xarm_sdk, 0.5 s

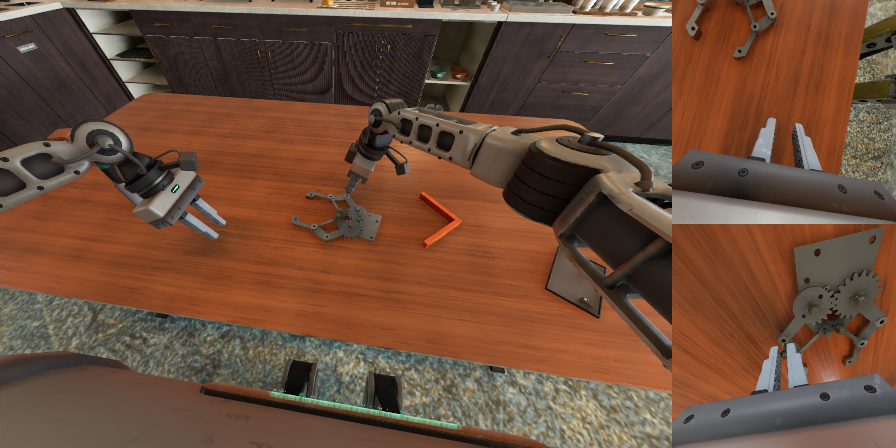R 572 32 822, 5 30 -95, -98 19 0, 10. L 360 302 863, 0 -43 -90, -100 0 0, 24. Base. Head 8 52. Camera 114 10 1238, 61 8 -79, 14 -99 0
right.set_servo_cartesian([571.6, 32.0, 822.4, 179.8, 17.7, -100.9])
right.set_gripper_position(78)
left.set_servo_cartesian([360.2, 302.0, 863.1, -179.9, -25.2, -90.0])
left.set_gripper_position(187)
base.move(0.0, 0.0, 0.0)
head.move(7.9, 52.0)

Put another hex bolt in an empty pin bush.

right.set_servo_cartesian([571.4, 30.9, 814.9, 179.8, 17.7, -100.9])
right.set_gripper_position(2)
base.move(-0.1, 0.0, 0.0)
